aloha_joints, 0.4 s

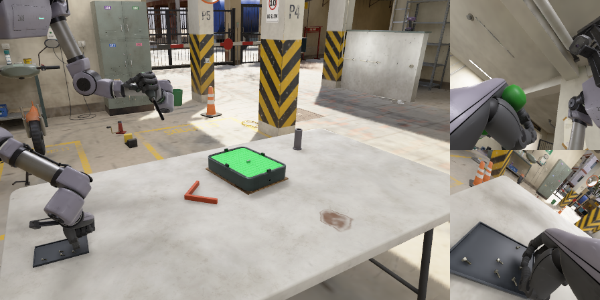R joints -6 15 66 52 -78 -122, 231 -297 11, 0 0 -100, -21 98 0, 0, tips 15 40 108, 21 50 109, 5 44 65, -12 42 58, -27 39 53. L joints 12 -1 78 126 -104 -26, 361 16 457, -72 -67 17, -54 39 -74, 0, tips 15 -22 123, 19 -28 114, 5 -43 76, -11 -39 75, -27 -36 73. Torso joints 683. Base. Camera 659 -1131 641, 3 93 -37, 100 -3 -1
[0.213, -0.018, 1.361, 2.204, -1.818, -0.457, 0.00, 0.015, -0.022, 0.123, 0.019, -0.028, 0.114, 0.005, -0.043, 0.076, -0.011, -0.039, 0.075, -0.027, -0.036, 0.073, -0.102, 0.256, 1.159, 0.912, -1.360, -2.129, 0.00, 0.015, 0.040, 0.108, 0.021, 0.050, 0.109, 0.005, 0.044, 0.065, -0.012, 0.042, 0.058, -0.027, 0.039, 0.053, 0.683, 0.000, 0.000, 0.000]

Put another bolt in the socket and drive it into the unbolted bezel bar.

[0.214, -0.017, 1.364, 2.201, -1.820, -0.459, 0.00, 0.020, -0.040, 0.120, 0.018, -0.013, 0.101, 0.005, -0.042, 0.073, -0.011, -0.041, 0.066, -0.027, -0.037, 0.059, -0.138, 0.268, 1.245, 0.919, -1.388, -2.085, 0.00, 0.016, 0.042, 0.107, 0.021, 0.047, 0.107, 0.005, 0.044, 0.065, -0.012, 0.042, 0.058, -0.027, 0.039, 0.053, 0.683, 0.000, 0.000, 0.000]
